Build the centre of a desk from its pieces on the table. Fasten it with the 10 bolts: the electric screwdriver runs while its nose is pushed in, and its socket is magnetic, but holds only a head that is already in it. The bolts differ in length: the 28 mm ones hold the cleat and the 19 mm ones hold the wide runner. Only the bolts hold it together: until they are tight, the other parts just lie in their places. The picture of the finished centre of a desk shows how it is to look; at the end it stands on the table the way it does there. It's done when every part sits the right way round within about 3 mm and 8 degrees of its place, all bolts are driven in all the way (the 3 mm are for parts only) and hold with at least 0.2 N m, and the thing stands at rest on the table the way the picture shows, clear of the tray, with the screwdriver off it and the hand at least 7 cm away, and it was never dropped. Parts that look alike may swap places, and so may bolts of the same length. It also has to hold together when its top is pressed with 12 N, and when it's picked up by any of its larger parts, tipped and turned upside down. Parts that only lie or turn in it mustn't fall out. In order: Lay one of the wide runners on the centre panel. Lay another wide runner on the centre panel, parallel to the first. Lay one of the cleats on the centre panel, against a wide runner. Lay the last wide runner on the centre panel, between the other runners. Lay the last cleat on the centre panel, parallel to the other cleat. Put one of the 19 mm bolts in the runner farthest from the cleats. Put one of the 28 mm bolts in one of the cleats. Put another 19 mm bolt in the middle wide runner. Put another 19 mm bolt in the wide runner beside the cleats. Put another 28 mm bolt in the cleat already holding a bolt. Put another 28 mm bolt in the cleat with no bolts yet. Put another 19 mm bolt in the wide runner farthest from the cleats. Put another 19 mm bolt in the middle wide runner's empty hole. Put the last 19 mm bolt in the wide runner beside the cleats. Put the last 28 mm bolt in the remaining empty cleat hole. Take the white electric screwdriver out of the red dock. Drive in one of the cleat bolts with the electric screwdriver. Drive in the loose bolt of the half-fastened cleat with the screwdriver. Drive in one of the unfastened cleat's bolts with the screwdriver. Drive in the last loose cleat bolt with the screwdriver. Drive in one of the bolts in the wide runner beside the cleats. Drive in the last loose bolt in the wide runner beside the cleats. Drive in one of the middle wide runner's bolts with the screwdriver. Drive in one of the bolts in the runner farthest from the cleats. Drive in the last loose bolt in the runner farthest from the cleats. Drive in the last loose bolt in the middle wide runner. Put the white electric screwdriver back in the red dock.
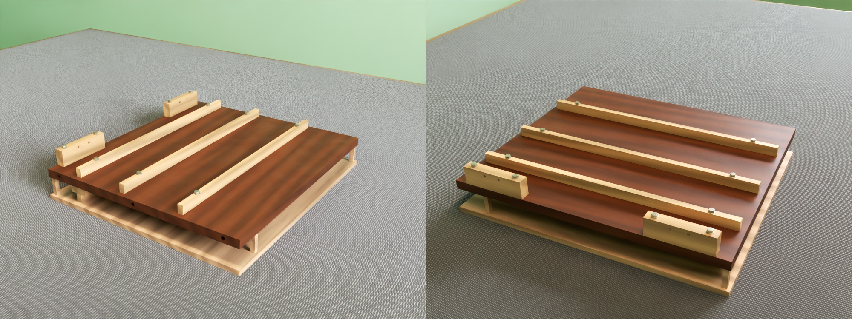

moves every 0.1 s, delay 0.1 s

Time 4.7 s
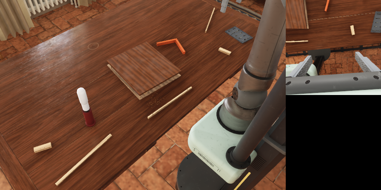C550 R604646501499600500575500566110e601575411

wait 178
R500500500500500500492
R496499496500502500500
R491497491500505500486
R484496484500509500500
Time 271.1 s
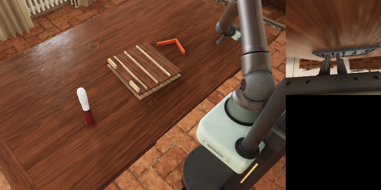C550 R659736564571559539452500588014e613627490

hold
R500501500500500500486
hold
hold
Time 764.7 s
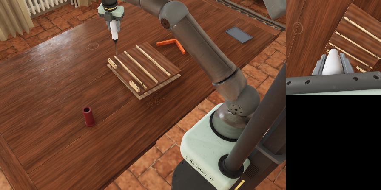C550 R470680508504599511595500467035e531616437

R498508498
R498509498
R499507499
R500504500
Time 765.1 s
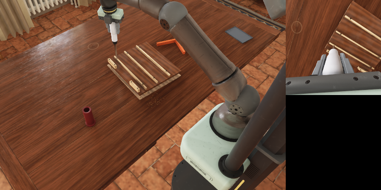C550 R469683507504599511595500468035e530616436

R501502500
R501501500
R501501500
hold
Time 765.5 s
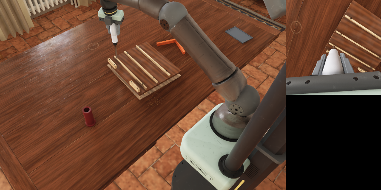C550 R470685508504599511595500468035e530616437

hold
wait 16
R500500499
hold
R500500500
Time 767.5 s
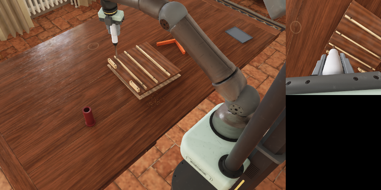C550 R470685507504599511595500467035e530616436

R500501500
R500502500
hold
R501502500
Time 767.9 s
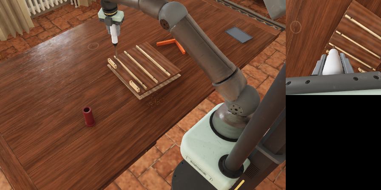C550 R470685507503599511595501468035e530616436

R500501500
R500502500
hold
hold
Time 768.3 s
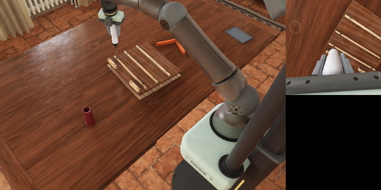C550 R470686507504599511595500467035e530617436

R500501500
R501501500
hold
hold
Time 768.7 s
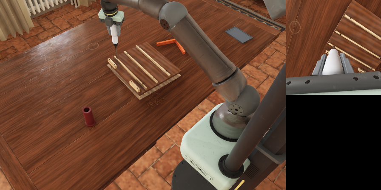C550 R470686507504599511595500468035e530616436

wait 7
R500503500
R500505500
R500505500
R500505500
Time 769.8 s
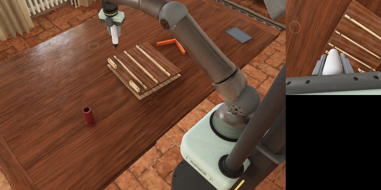C550 R470686507503599511595501468035e530616436

R500505500
R500505500
R500505500
R500506500
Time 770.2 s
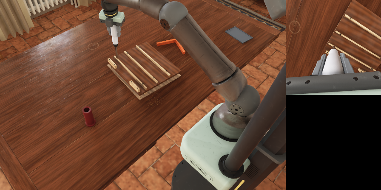C550 R470687507503599511595501468035e530616436

hold
hold
R500506501
hold
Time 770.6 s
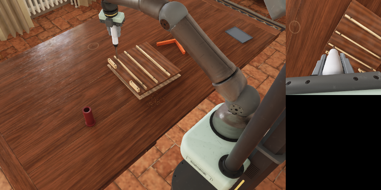C550 R470687507503599511595501468035e530616436

R500507500
hold
hold
hold
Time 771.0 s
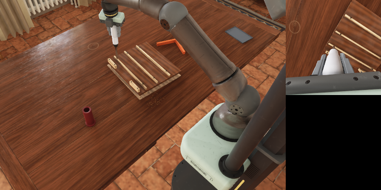C550 R470687507503599512595501468035e530616436

hold
hold
R500507501
hold
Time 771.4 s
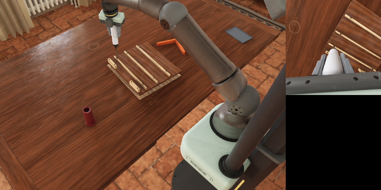C550 R470687507503599511595501468035e530616436

R500507500
R500507500
hold
hold
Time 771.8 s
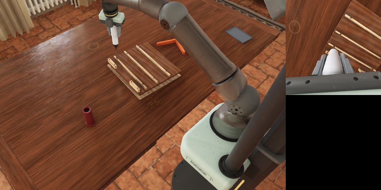C550 R470687507503599511595501468035e530616436

hold
hold
hold
hold
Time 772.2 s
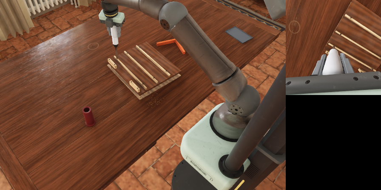C550 R470687507503599511595501468035e530616436

hold
R500507500
hold
hold
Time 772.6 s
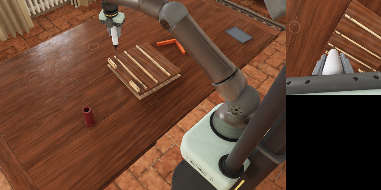C550 R470688507503599511595501468035e530616436

hold
R500507501
hold
R500507500
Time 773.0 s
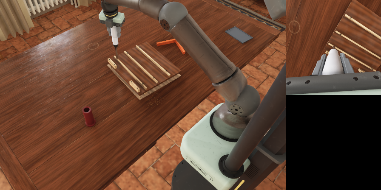C550 R470688507503599511595500468035e530616437

hold
R500507500
hold
hold
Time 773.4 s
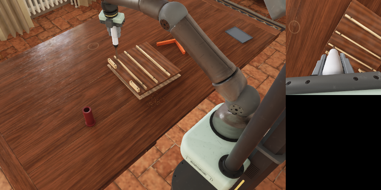C550 R470688507503599511595501468035e530616436

hold
R500507500
hold
hold
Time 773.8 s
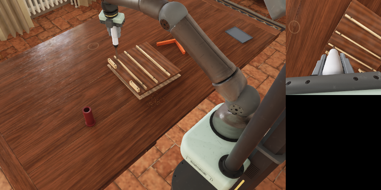C550 R470688507503599512595501468035e530616436

R500507501
hold
hold
R500507500
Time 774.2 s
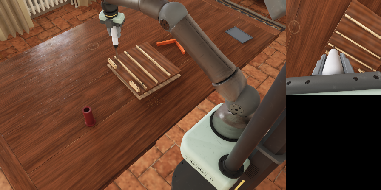C550 R470688507503599511595501468035e530616437

hold
R500508500
hold
hold
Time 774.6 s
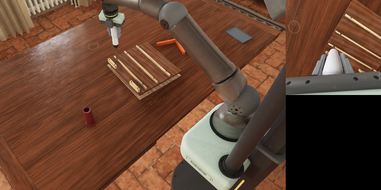C550 R470688507503599511595501468035e530616436

R500507500
hold
hold
R500507501
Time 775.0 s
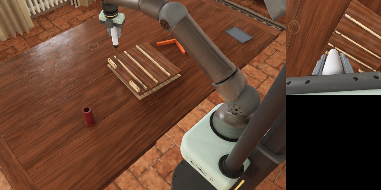C550 R470688507503599512595501468035e530616436

hold
hold
R500507500
hold
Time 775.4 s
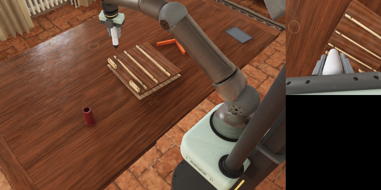C550 R470688507503599511595501468035e530616436

hold
hold
hold
hold
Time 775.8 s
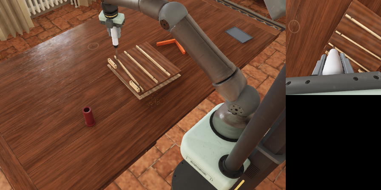C550 R470688507503599512595501468035e530616436

hold
hold
hold
hold
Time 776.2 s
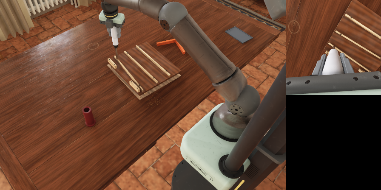C550 R470688507503599511595501468035e530616436

hold
hold
hold
hold
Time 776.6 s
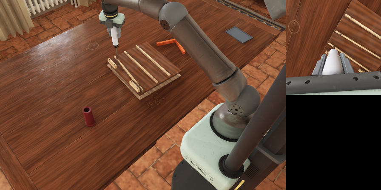C550 R470688507503599511595501468035e530616436

hold
hold
hold
hold
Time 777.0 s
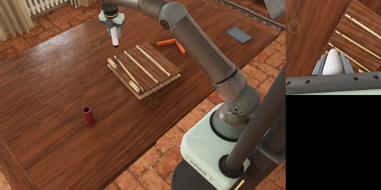C550 R470688507503599511595501468035e530616436

hold
hold
hold
hold
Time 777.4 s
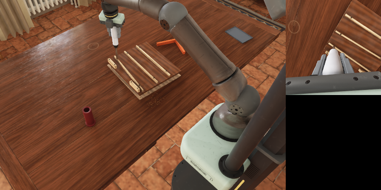C550 R470688507503599511595501468035e530616436

hold
hold
hold
hold
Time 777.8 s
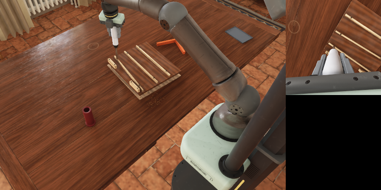C550 R470688507503599511595501468035e530616436

hold
hold
hold
hold
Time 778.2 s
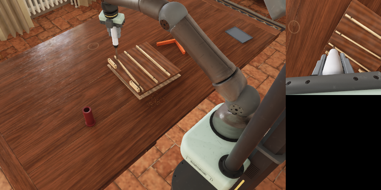C550 R470688507503599511595501468035e530616436

R500503500
R500499501
R501496501
R501495501
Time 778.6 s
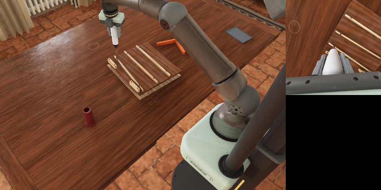C550 R470687507503599511595500468035e530616436

R501494500
R501493500
hold
hold
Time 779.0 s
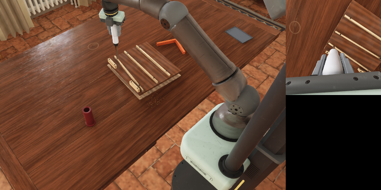C550 R471686507503599511595500467035e530616436

hold
hold
hold
hold
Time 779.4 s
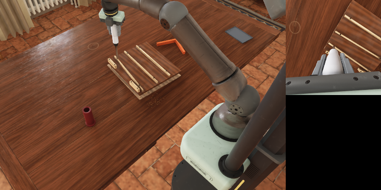C550 R470686507504599511595500467035e530616436

hold
hold
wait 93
R500496499
R501493496
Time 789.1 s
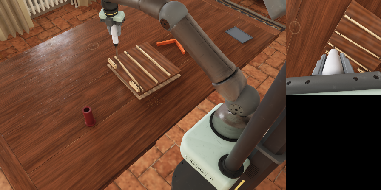C550 R470686507504599511595500467035e530616436

R506488490
R511485484
R516485476
R520488468
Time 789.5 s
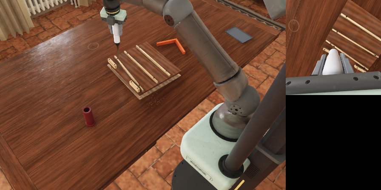C550 R474681502503599512595501467035e533610432

R524492462
R526496460
R526498458
R526498456
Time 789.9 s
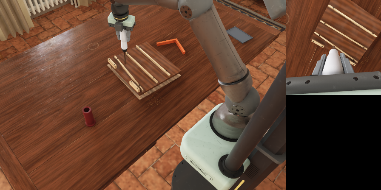C550 R486679482503599512595501468035e545591416

R526497457
R526498459
R523500463
R519501468
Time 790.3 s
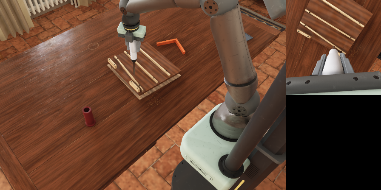C550 R495678466503599512595501468035e555584407

R513501478
R508501487
R504501493
R503500496
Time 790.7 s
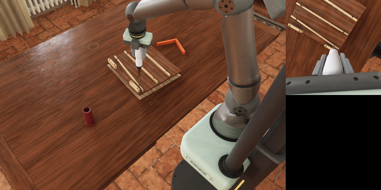C550 R501679457503599511595500468035e562580402

hold
hold
hold
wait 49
R499501500
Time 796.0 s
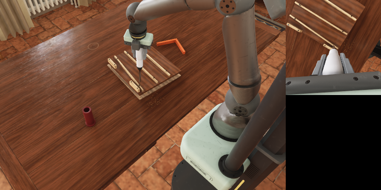C550 R501679457504599511595500468035e563580401

R498506499
R497509499
R498508499
R499507499
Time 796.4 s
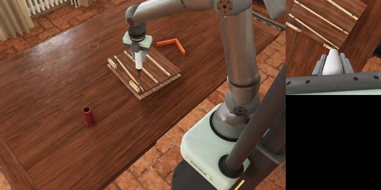C550 R500682456504599511595500467035e561580402

R500504500
R500502500
hold
hold
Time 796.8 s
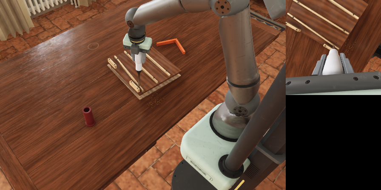C550 R500685456504599511595500468035e560581402

R500499500
hold
hold
hold
hold
hold
hold
hold
hold
hold
hold
hold
hold
hold
hold
hold
hold
hold
hold
hold
R501499500
hold
R501499500
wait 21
R500500500
R500503500
R500506500
R501507500
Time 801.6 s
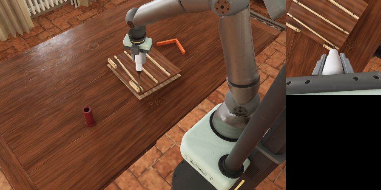C550 R500685456504599511595500468035e560581402

R500506500
R500505501
hold
R500504500
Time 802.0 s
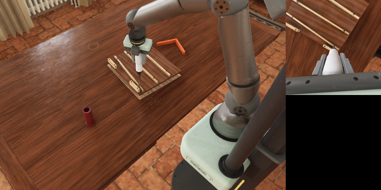C550 R500686456503599511595500468035e559581403

R501505500
hold
R501505500
R501506500
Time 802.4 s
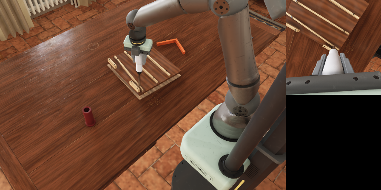C550 R500687456503599511595501468035e559581403

hold
hold
hold
hold
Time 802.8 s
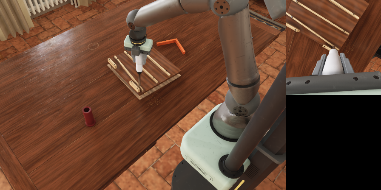C550 R501687456503599511595501468035e559581403

hold
hold
hold
hold
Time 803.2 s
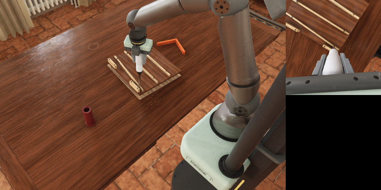C550 R501687456503599511595501468035e559581403

R501507500
hold
R501506500
R500506500
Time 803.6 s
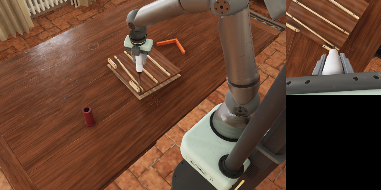C550 R501687457503599511595501468035e559581403

hold
hold
hold
hold
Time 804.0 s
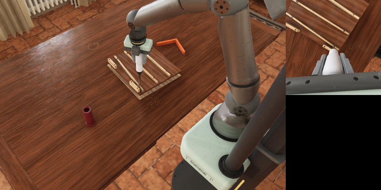C550 R501687457503599511595501468035e559581403

hold
hold
hold
hold
